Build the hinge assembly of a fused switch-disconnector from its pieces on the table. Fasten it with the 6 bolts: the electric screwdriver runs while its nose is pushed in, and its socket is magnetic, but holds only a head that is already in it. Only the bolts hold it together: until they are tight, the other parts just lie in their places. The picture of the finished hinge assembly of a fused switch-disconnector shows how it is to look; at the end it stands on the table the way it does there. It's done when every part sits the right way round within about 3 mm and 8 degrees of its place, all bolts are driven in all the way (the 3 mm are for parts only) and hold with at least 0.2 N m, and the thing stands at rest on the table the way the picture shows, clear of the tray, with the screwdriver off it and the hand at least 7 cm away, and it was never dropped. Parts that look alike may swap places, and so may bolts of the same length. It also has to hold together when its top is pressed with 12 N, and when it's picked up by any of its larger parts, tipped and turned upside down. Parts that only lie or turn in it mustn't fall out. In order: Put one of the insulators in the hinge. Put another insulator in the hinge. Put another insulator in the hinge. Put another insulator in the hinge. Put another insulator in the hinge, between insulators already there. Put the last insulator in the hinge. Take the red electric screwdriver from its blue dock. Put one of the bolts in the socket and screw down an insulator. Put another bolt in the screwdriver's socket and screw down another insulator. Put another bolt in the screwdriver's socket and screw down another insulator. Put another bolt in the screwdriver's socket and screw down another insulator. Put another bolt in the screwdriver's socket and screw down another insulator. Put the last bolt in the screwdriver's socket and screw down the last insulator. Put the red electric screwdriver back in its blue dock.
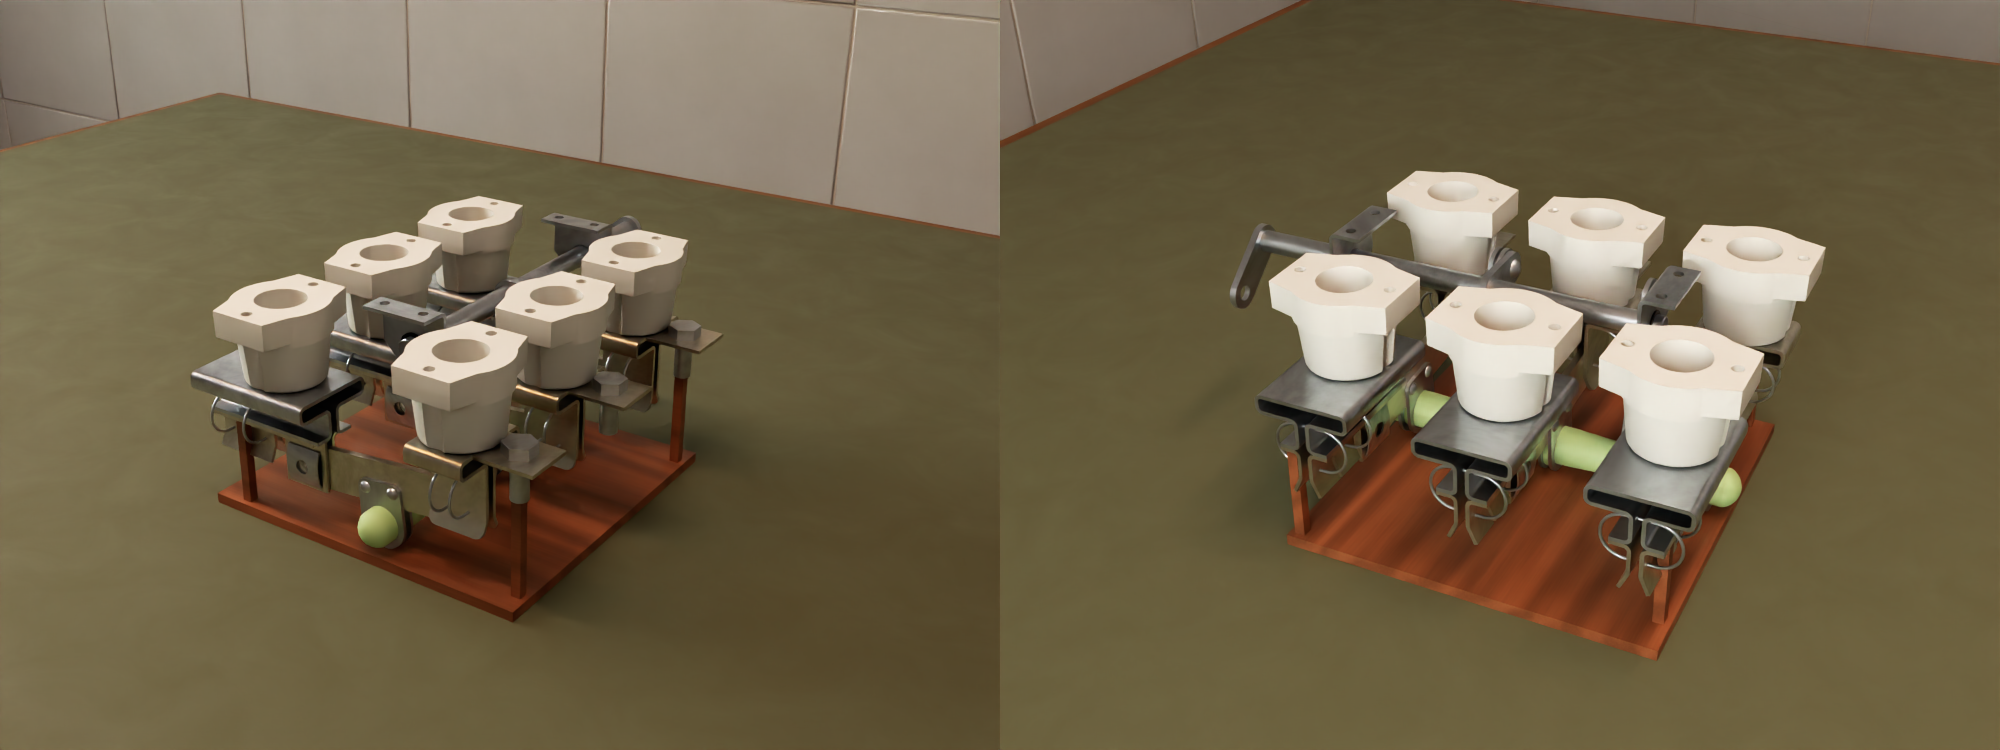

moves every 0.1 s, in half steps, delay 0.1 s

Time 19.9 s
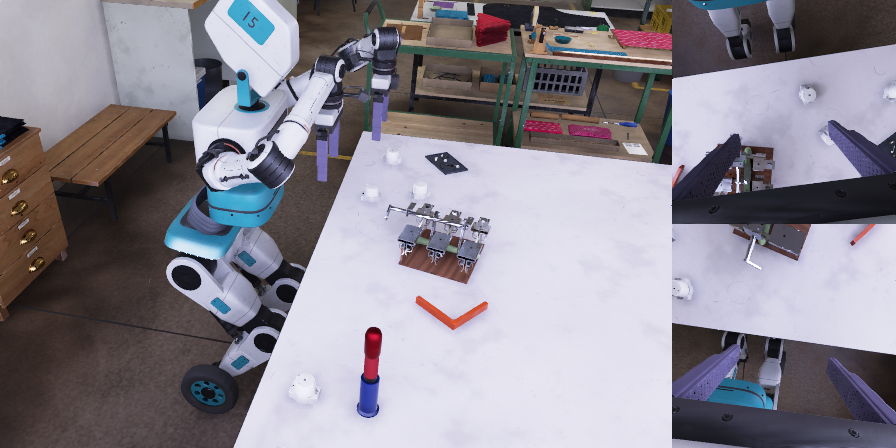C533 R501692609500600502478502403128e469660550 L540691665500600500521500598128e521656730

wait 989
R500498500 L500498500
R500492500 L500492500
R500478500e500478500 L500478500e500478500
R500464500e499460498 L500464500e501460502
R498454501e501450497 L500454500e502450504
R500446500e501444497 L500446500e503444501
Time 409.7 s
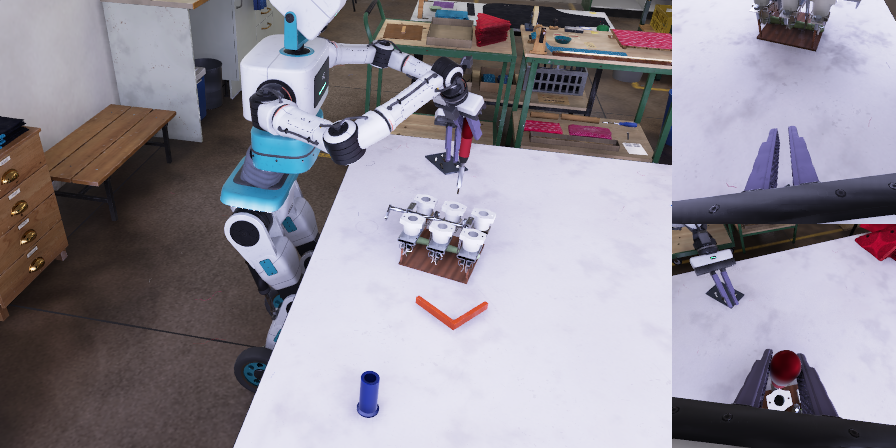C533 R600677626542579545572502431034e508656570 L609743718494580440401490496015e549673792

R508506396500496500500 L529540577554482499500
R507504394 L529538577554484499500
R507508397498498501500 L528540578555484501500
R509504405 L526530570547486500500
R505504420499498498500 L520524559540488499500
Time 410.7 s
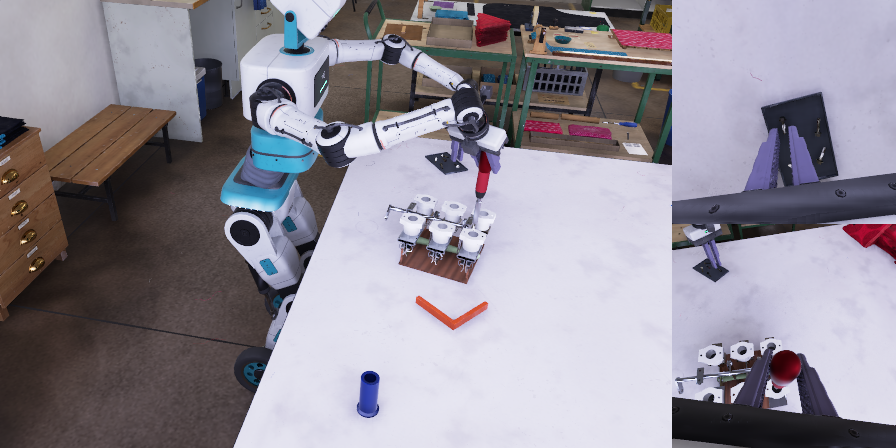C533 R603680590539579547575502434034e506656569 L619756746500600500404500473015e556666779

hold
L500500500
hold
hold
hold
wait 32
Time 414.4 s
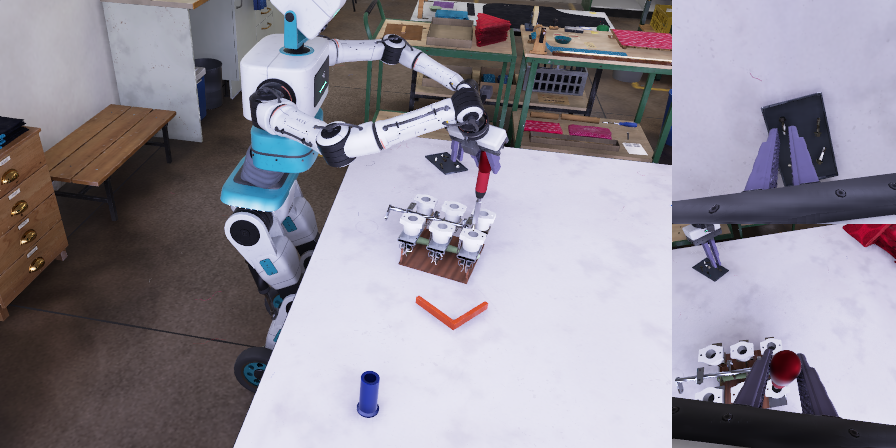C533 R603680590540579547575502434034e506656569 L619756746500600500404500473015e556666779

hold
R500506500
R500518500500498500500
R500530500
R500538500
R498536501
R498526501
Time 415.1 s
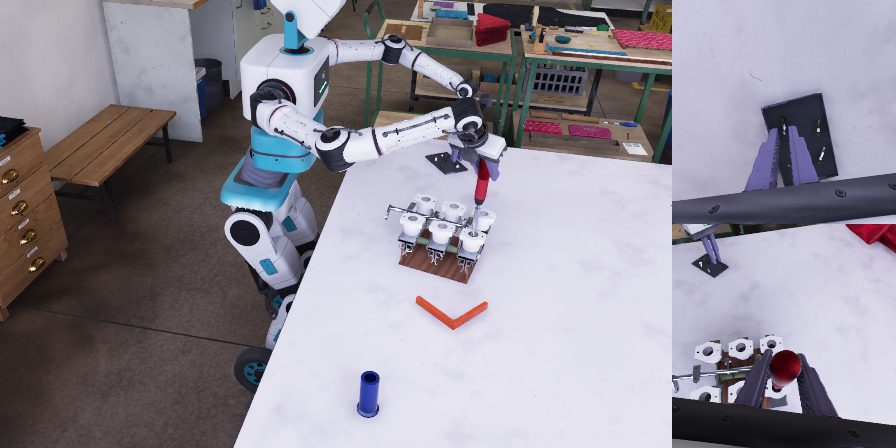C533 R603687590539579547575502434034e505660567 L619756746500600500404500473015e556666779

R498514501
R499508498
R500504500
R501502502
hold
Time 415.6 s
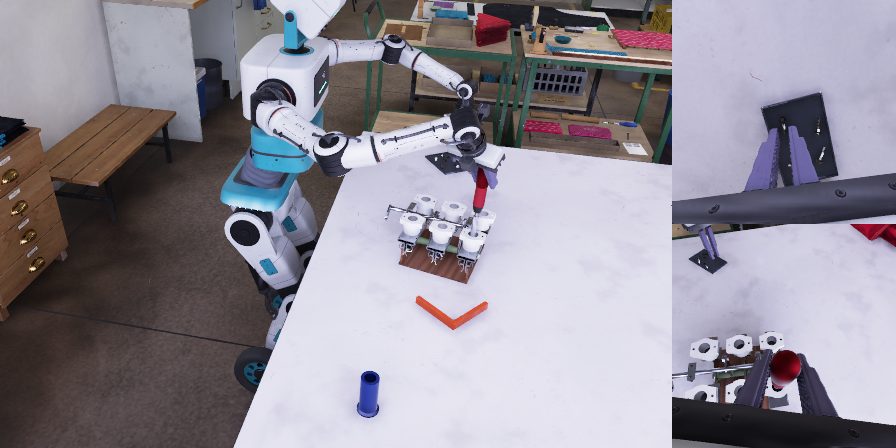C533 R603691590539579547575502434034e505662567 L619756746500600500404500473015e556666779

R497502499
hold
R498502496
R501502497500500500500
hold
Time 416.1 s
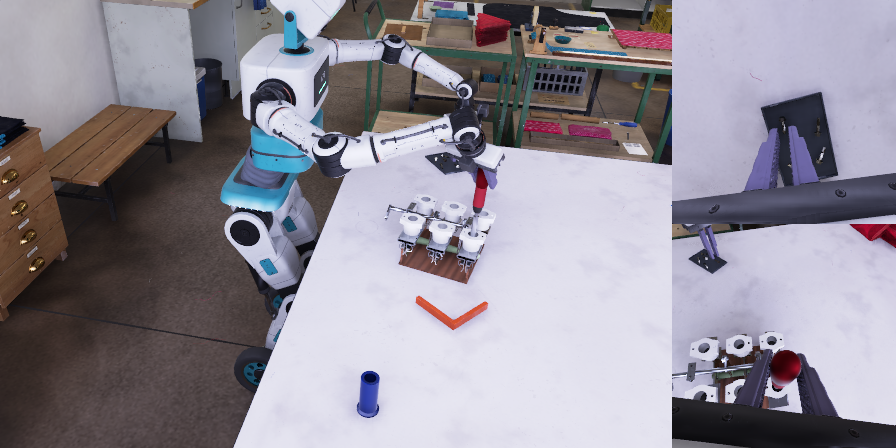C533 R603691590540579547575502434034e504662567 L619756746500600500404500473015e556666779

hold
R500504500
hold
R500504500
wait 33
R502498499
R502496499
